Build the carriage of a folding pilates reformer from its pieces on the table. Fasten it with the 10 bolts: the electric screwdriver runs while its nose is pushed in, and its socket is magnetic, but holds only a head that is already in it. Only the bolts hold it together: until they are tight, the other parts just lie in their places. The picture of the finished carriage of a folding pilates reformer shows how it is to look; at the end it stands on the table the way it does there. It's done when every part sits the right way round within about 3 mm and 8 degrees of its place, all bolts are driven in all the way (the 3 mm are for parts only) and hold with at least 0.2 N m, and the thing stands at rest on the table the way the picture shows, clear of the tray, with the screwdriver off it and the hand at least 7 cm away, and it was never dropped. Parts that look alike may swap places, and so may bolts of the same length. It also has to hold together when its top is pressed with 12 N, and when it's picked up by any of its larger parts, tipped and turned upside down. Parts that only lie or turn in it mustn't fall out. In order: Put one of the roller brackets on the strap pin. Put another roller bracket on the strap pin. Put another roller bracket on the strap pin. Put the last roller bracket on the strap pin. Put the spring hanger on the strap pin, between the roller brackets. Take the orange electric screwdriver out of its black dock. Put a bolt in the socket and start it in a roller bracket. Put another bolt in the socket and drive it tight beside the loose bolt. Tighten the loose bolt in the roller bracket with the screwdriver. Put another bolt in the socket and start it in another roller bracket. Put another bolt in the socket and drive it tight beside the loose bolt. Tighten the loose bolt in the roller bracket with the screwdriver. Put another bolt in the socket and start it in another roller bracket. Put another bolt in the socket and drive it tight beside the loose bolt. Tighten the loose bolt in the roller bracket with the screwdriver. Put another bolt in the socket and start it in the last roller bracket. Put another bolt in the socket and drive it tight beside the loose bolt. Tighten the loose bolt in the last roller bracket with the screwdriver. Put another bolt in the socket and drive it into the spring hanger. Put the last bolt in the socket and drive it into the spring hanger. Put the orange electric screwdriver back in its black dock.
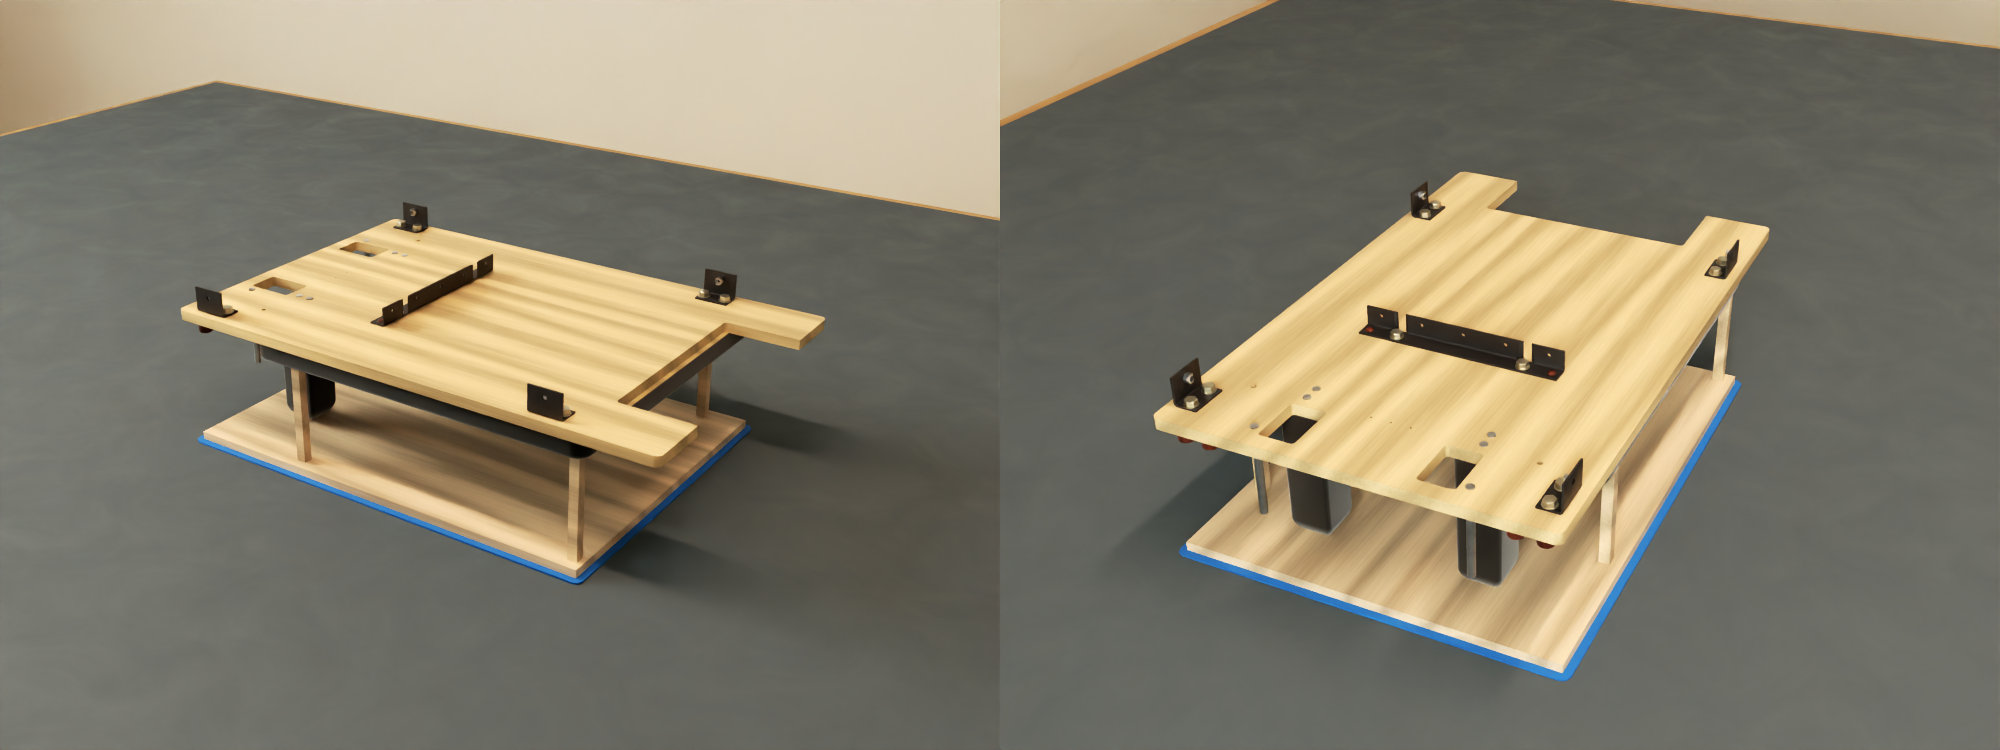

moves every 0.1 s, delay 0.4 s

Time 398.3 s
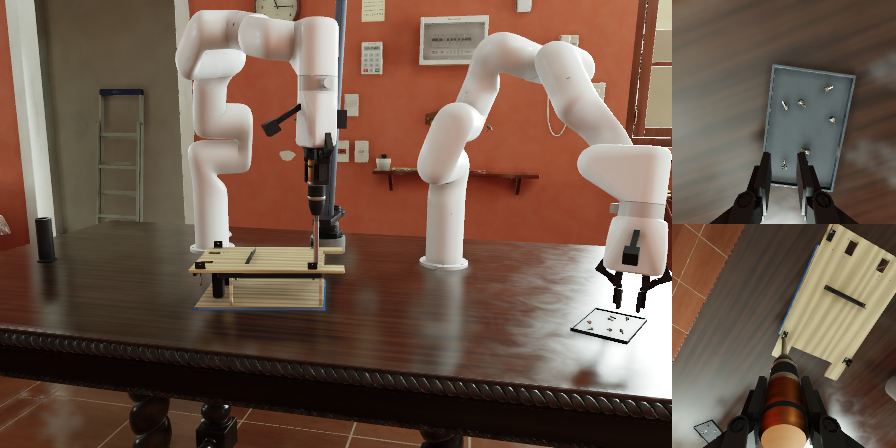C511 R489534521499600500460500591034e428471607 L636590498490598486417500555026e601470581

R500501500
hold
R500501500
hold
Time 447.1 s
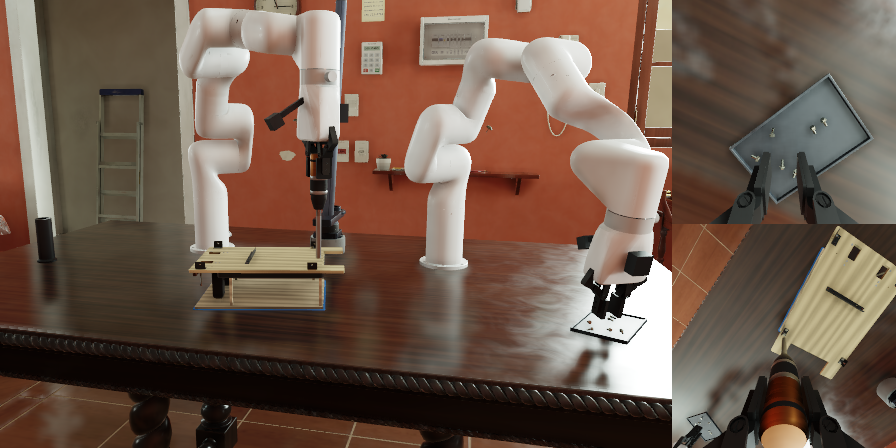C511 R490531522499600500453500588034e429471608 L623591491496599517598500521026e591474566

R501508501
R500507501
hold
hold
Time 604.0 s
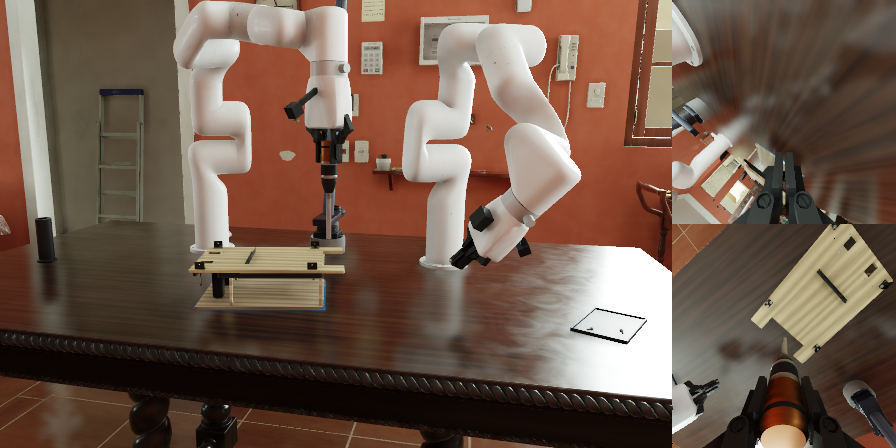C511 R500525540500600499434501575034e425466616 L557578530442570543495549413002e576463582

R517497493500502499500 L463497518488512522500
R511497495 L471497513490509518500
R506498497500501500500 L479498508493506513500
L487498505495503509500
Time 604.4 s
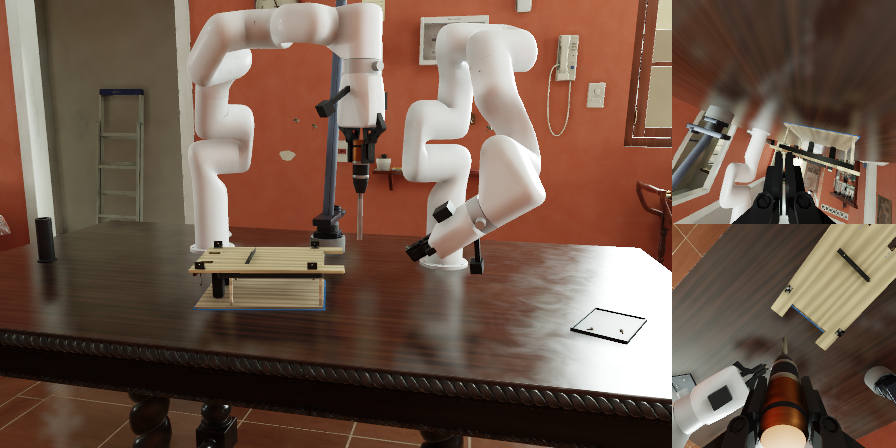C511 R514524535500600499439501579034e435475605 L537575540430552548456521413002e575463582

L494499503
hold
hold
L500500500500500500500
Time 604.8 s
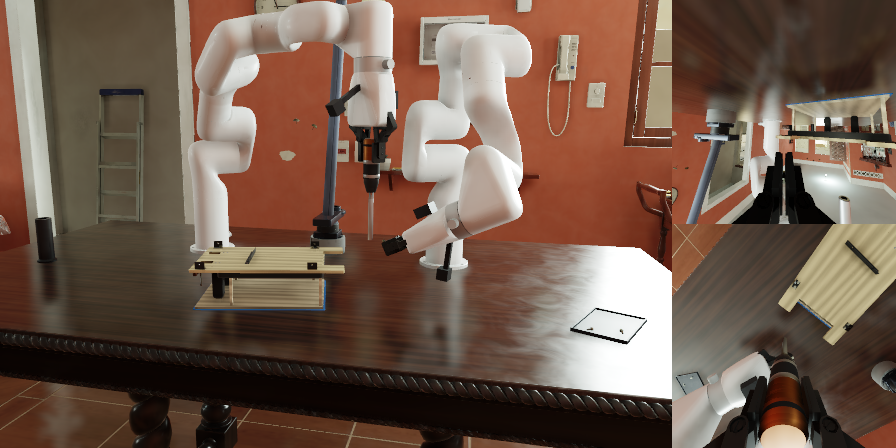C511 R517524534500600499440501580034e438478603 L527574544425543550445501417002e574464580

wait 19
R500499501
R502498505500503500500
R506496511500506500500
R510495518500509500500
R512496521500511500500
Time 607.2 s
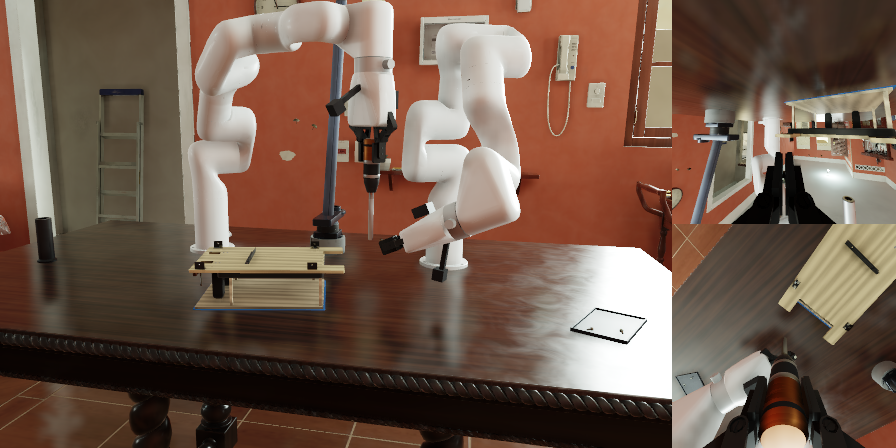C511 R517524534500600499440501580034e438478603 L527574545425542550445500417002e574464580

R513497522500512500500
R514496522500512500500
R511498520500511500500
R507503515500509500500
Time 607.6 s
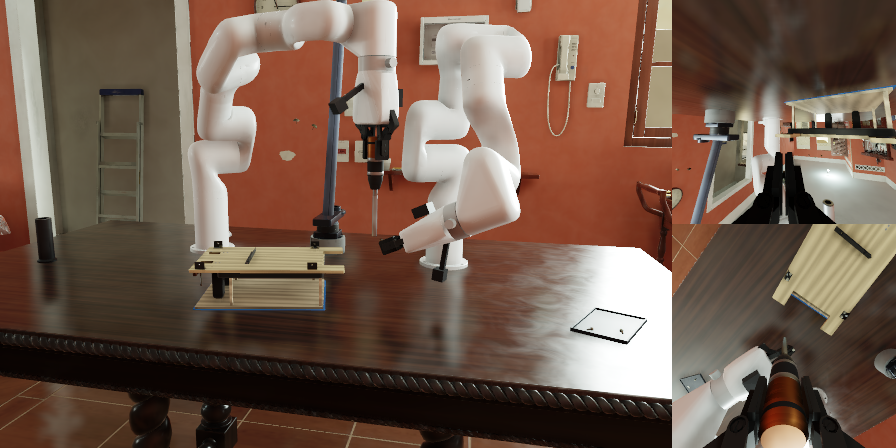C511 R521523540500600499450501587034e438476606 L527574545425542550445500417002e574464580

R502507508
R500507502500502500500
R499504499
R499502499
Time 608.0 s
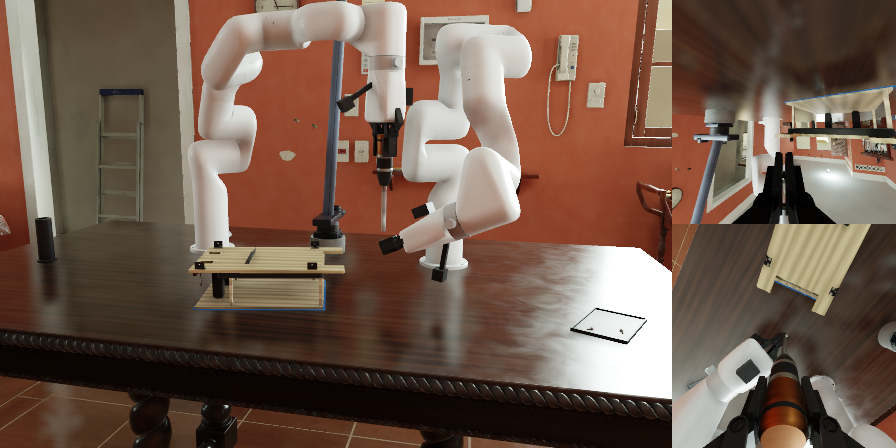C511 R525523548500600499465501594034e439475609 L527574545425542550445500417002e574464580

hold
hold
hold
hold
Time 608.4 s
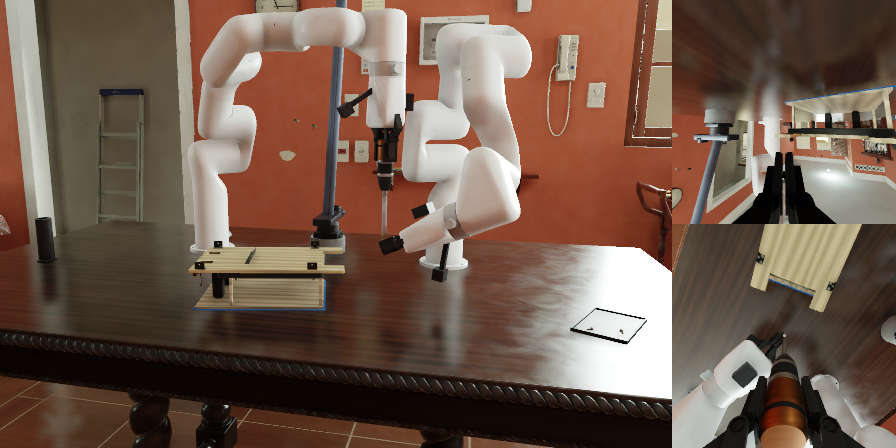C511 R525525549500600499467501594034e439474609 L527574545425542550445500417002e574464580

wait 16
R499499500
R496501498
R495502496
hold
hold
R500499501
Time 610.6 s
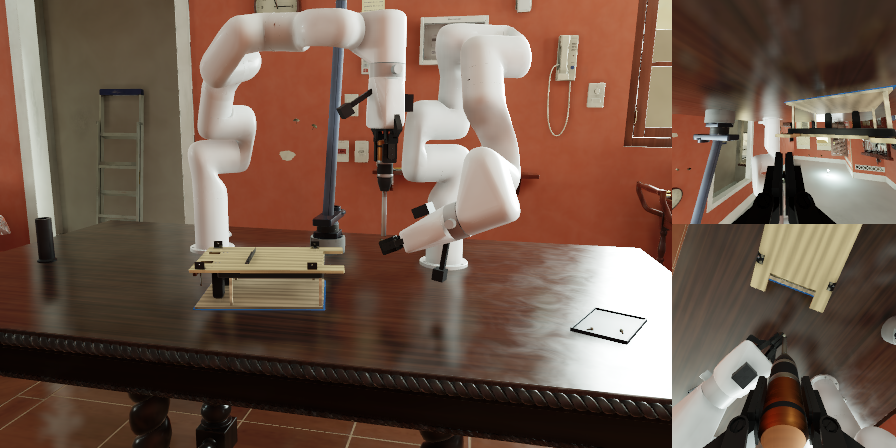C511 R525525549500600499466501594034e438474609 L527574545425542550445500417002e574464580

hold
hold
hold
hold
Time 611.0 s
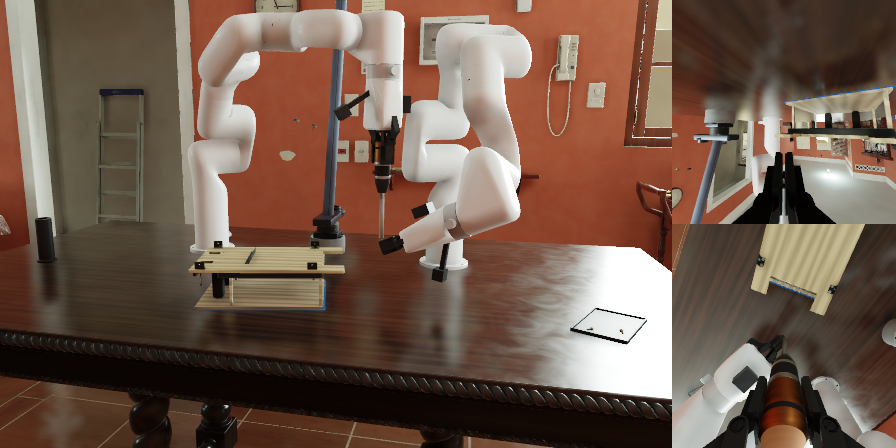C511 R524526548500600499466501594034e438474609 L527574545425542550445500417002e574464580

hold
R501500500
hold
R500501500
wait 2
R500499500
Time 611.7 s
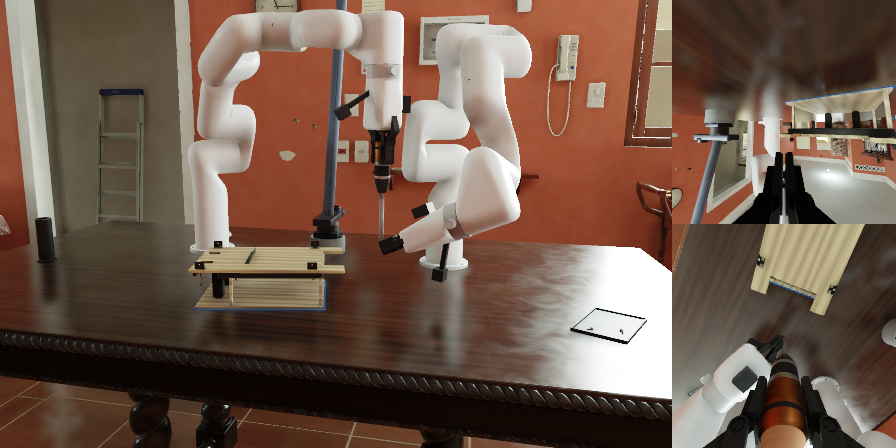C511 R524526548500600499466501594034e438474609 L527574545425542550445500417002e574464580

R500500500
hold
hold
R500500500
hold
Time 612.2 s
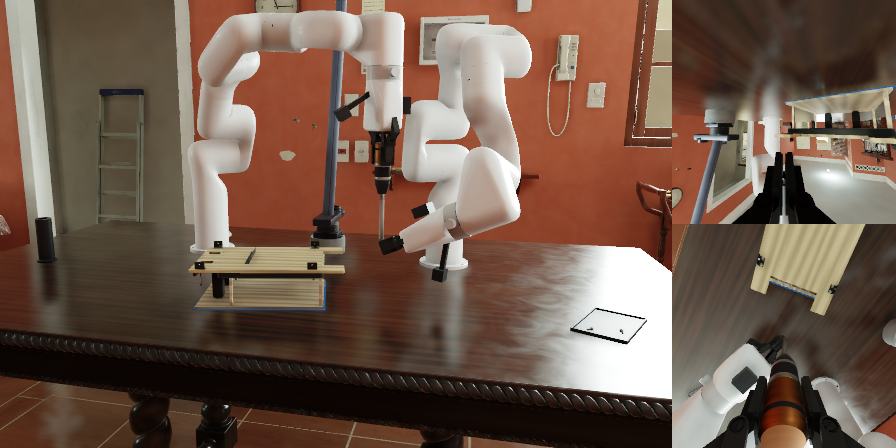C511 R524527548500600499466501594034e438474609 L527574545425542550445500417002e574464580

hold
hold
hold
hold
Re503498506
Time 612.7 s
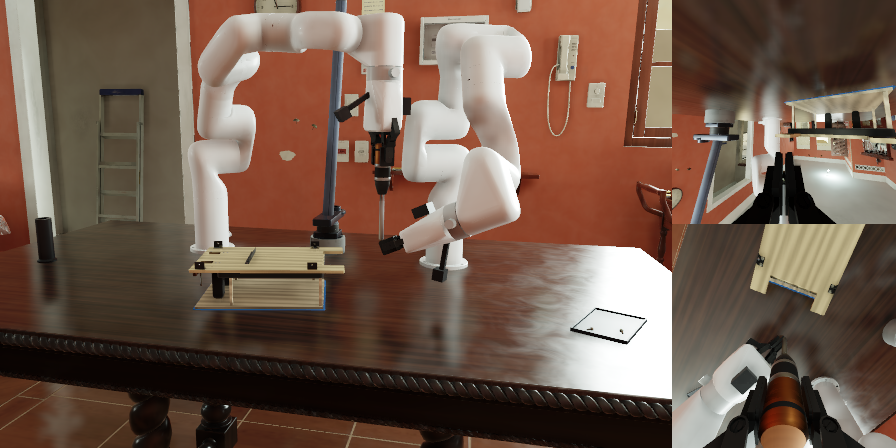C511 R524527548500600499466501594034e438474609 L527574545425542550445500417002e574464580

hold
hold
R500499500 L500501500500500500505
hold
L500500500500500500508
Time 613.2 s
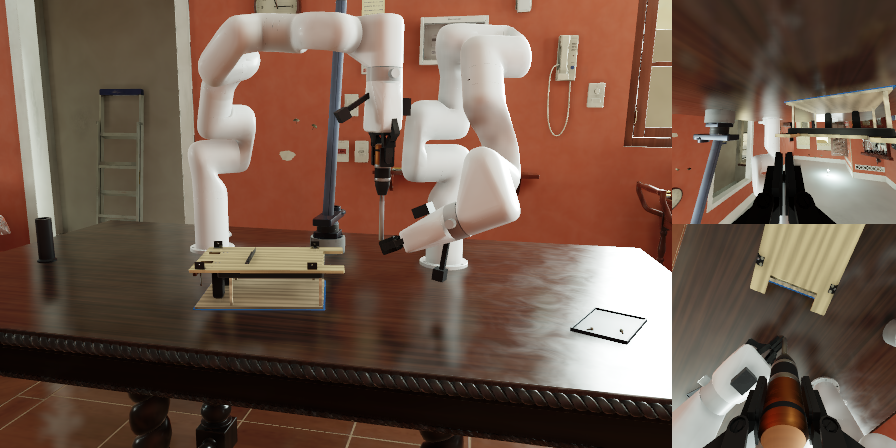C511 R524527548500600500467500594034e438473611 L527574545425542550445500417002e574464580

hold
hold
hold
hold
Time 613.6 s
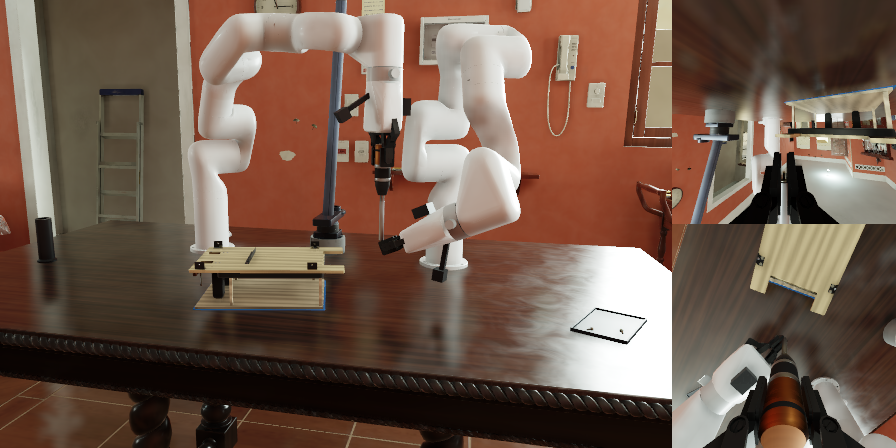C511 R524527548500600499466501594034e438473611 L527574545424542550445500417014e574464580

hold
hold
hold
hold
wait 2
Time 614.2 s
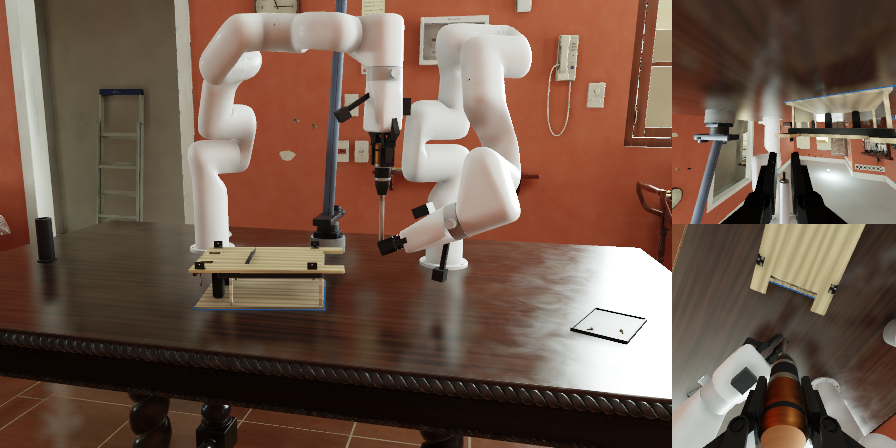C511 R524527548500600499466501594034e438473611 L527574545424542550445500417014e574464580

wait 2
R499493500 L504498497
R498485501 L511494493500500500512
R491483502 L518493488501499498500
R481488504 L522494485503498494500
R467497505 L527497483507495489500
R457500507 L536501479511491482500
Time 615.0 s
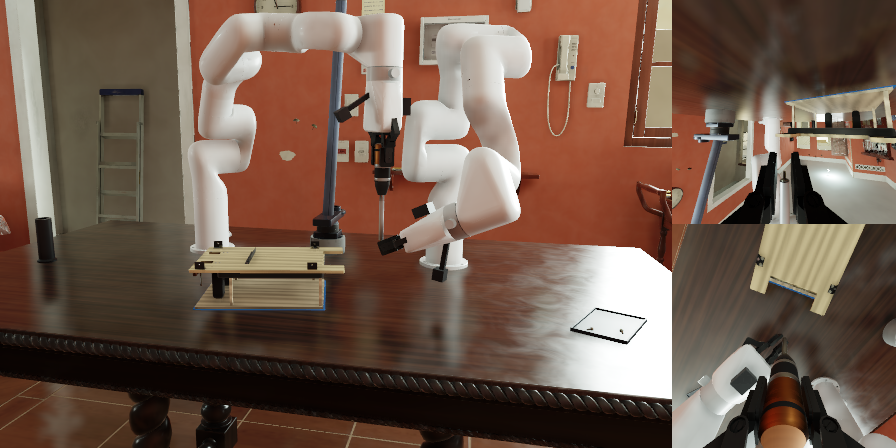C511 R524526548500600499466501594034e438473611 L528574544424542550445500417014e574464580

R450501509 L543503477514487476500
R447501510 L546504475515484472500
R445501510 L549505473515481471500
R444500508 L550506474515479471500
